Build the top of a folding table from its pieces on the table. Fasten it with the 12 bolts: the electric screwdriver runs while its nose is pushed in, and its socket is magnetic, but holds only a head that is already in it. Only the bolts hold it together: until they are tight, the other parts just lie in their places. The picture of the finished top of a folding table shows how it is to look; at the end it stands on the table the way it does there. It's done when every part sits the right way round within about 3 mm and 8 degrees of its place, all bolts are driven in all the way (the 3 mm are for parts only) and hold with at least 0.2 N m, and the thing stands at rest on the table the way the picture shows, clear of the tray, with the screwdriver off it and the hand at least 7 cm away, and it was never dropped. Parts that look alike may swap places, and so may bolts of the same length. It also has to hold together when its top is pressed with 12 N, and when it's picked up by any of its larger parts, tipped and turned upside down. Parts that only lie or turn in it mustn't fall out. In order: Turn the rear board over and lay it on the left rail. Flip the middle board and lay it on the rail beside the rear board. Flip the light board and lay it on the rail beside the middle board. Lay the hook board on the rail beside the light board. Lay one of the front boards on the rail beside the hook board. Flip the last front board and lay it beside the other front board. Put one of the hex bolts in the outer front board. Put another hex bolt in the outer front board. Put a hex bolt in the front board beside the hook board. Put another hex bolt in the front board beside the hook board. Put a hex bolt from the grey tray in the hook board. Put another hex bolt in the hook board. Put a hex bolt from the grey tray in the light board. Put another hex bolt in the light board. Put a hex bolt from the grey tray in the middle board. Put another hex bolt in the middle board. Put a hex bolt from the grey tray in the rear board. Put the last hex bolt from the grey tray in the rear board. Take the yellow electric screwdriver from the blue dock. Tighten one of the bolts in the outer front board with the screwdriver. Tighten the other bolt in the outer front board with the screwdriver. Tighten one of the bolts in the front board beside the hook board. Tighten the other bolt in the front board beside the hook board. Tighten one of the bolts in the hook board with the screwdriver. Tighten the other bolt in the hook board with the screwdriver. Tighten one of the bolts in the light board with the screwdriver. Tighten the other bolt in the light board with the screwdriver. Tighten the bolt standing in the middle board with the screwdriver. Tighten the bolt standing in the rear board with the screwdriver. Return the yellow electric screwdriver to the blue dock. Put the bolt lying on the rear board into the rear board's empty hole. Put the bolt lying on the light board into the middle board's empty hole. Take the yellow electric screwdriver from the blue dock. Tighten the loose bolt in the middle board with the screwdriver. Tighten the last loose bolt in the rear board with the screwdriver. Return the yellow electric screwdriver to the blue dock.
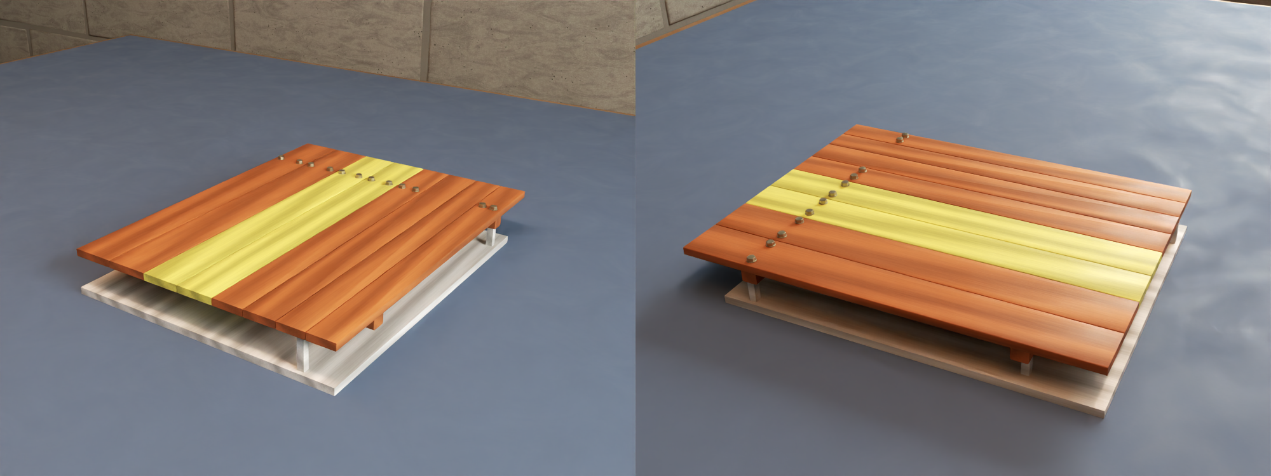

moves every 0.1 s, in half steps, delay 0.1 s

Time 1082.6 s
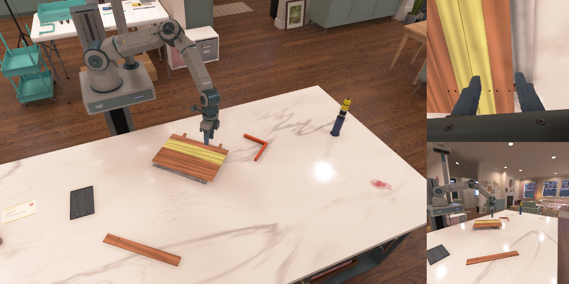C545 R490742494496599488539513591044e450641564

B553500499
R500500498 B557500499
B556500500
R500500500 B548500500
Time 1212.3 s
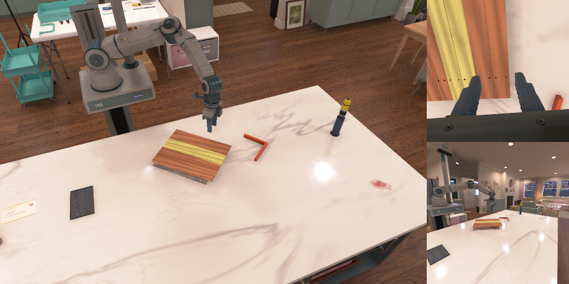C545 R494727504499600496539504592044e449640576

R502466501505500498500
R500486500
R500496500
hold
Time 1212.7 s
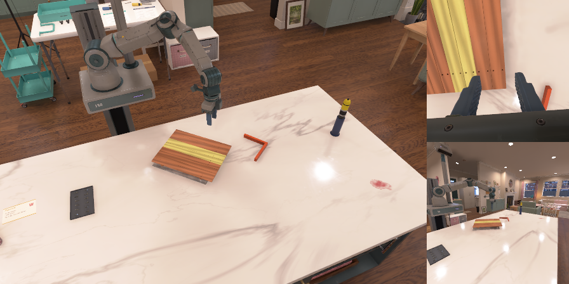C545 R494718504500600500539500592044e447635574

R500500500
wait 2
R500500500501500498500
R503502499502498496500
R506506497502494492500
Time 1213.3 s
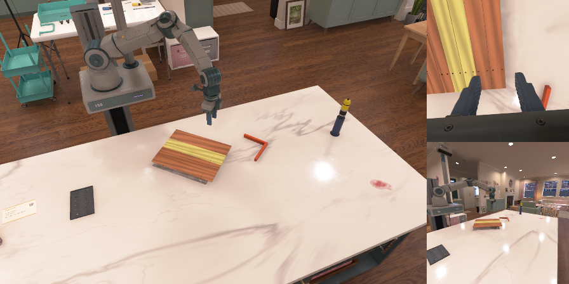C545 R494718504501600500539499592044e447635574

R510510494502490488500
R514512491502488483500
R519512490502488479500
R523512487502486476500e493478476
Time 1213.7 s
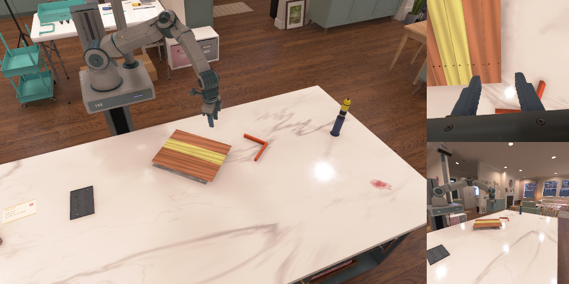C545 R496720503511599502532494595044e446633572

R524512486499484472500
R524510481496484470500e486470467
R524506481492484468500
R521502477488484467500e481464463
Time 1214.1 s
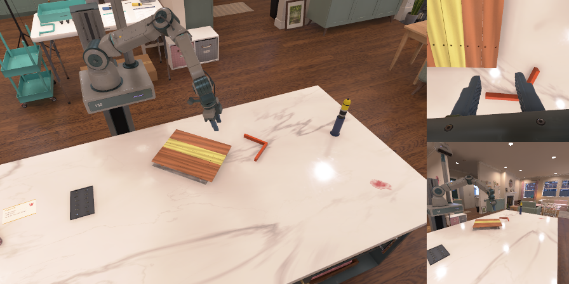C545 R502723500530595503520491598044e445629566

R519500474485486469500e479460459
R513498471481490472500e476460460
R506496472477492476500e473460462
R495494472474494481500e468458462
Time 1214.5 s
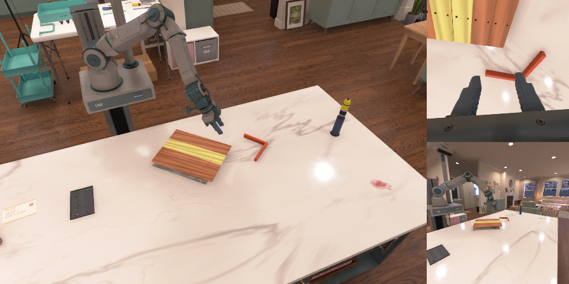C545 R505723494549587496509499600044e441621558

R484490462470498488500e467458460
R470486441467504494500e465460456
R454482416467512498500e464466449
R433484400470518504500e461470445
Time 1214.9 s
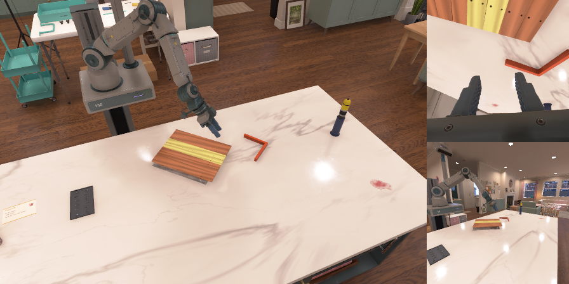C545 R501721484556580477510520597044e434613550

R417486401473520513500e459470446
R403492414480520521500e457472449
R393498433488520527500e455472453
R388502451495518531500
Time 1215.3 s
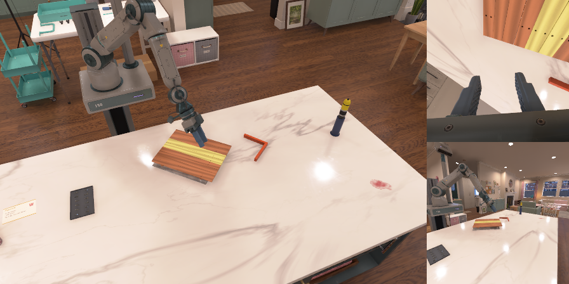C545 R483719465543579457521538590044e425607539

R388504472503514533500e451472460
R391508491510510533500
R393512513518506535500e453476470
R403508525522504530500e452478474
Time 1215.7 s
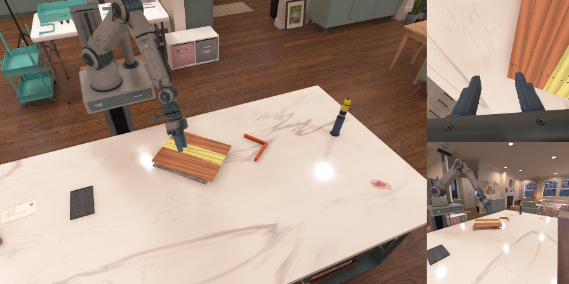C545 R460720461519588456520540589044e416601530

R422506535525500525500e457480479
R434502542528496520500e460482481
R443498547530494516500e463482485
R454498548530492512500
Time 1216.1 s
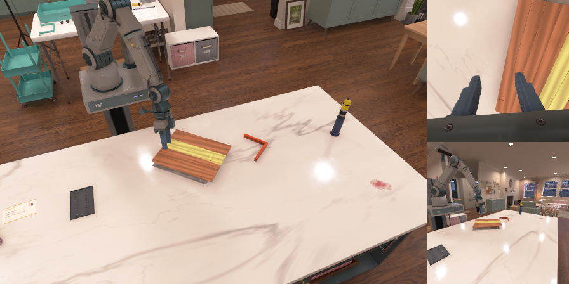C545 R444721468504596473514526596044e406597526

R466496546527492508500e470488488
R473494542523492503500
R481492540520492501500e481490497
R486492531518494501500
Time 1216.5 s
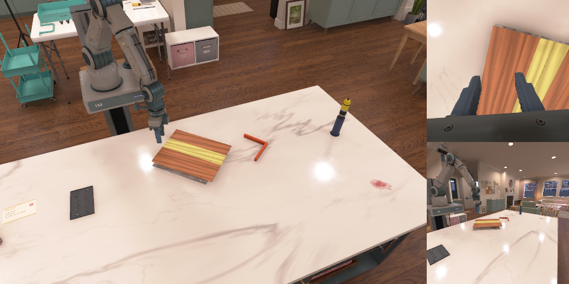C545 R437720478500600492507508599044e400594524

R490494522513496500500
R495496513509498500500
R496498507
R499500502
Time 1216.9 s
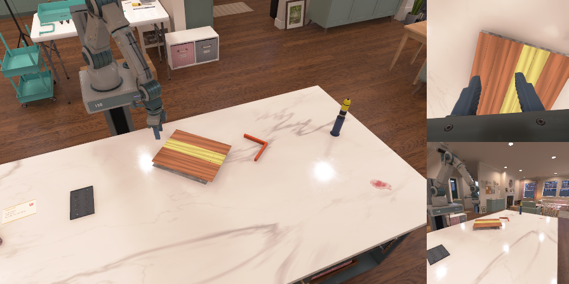C545 R435718482500600500504500600044e396592523

hold
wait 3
B501500500
B509500500
B523500500
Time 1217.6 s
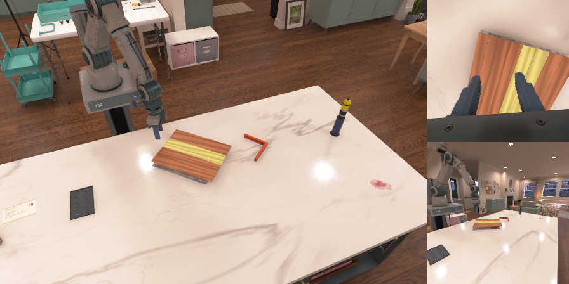C545 R435718482500600500504500600044e396592522

B539500500
B551500500
B557500501
R502500501 B557500501
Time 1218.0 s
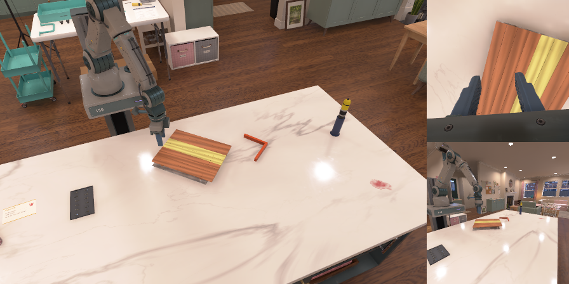C545 R441718469500600500504500600044e402592509

R502500501500498500500 B552500501
B541500501
R499498502500500500500 B526500501
hold
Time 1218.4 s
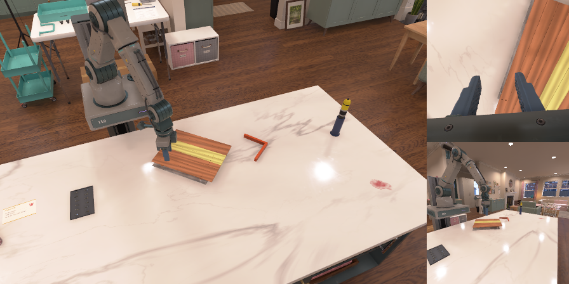C545 R450719449500600500503500600044e410592490

R496496503
hold
R498500499
hold
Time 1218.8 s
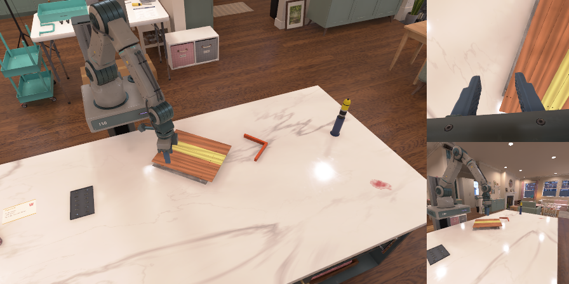C545 R450718447500600500504500600044e411592487

hold
hold
hold
hold
hold
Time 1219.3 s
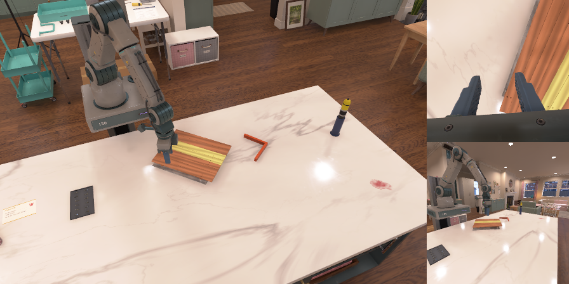C545 R450718447500600500504500600044e411592487

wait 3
E497500
E482500
E457500
E435500
E431500
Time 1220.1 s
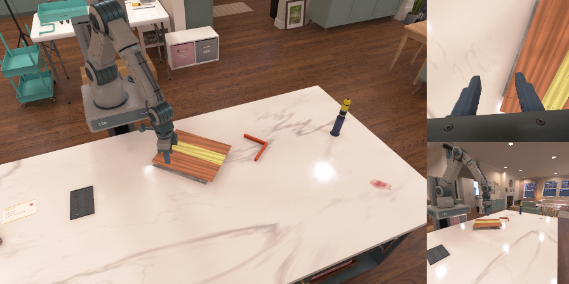C545 R450718447500600500504500600044e411592487

E449500
hold
hold
hold
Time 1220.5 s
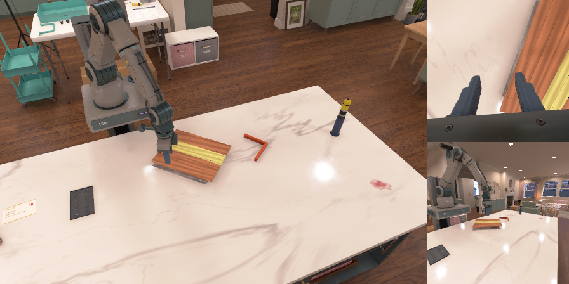C545 R450718447500600500504500600044e411592487

hold
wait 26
R498492500
R494478499500500502495
R473480491500498510500
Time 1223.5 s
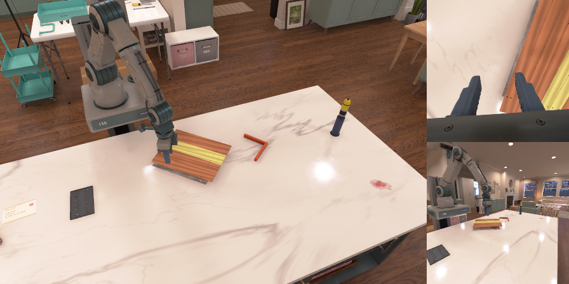C545 R450718447500600500504500600044e411592488

R443498481501494518500
R418520472501492527500
R406534470500492533500
R402538469500492535500
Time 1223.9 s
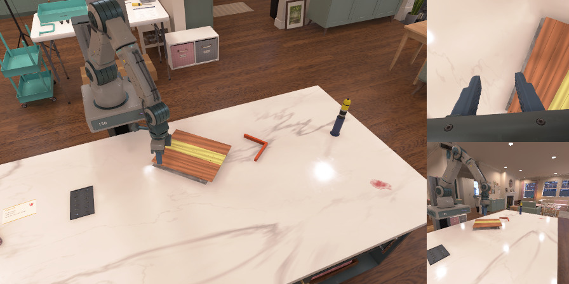C545 R440717444489599500500500600044e411592487

R400540467500490535496
R401540465498490532500
R403538465496490532496
R404536468496492534500
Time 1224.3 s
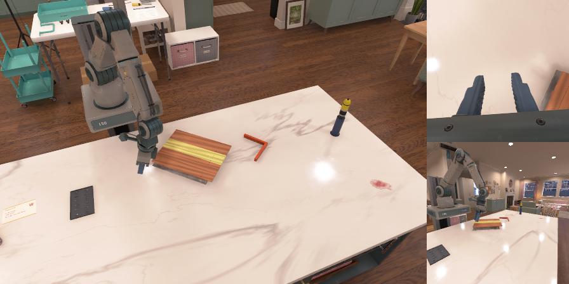C545 R419725437466594499493499600035e416599482

R405534466496492534496
R405534466496490534500
R407536466496490532496
R408536468494490531500e550570481
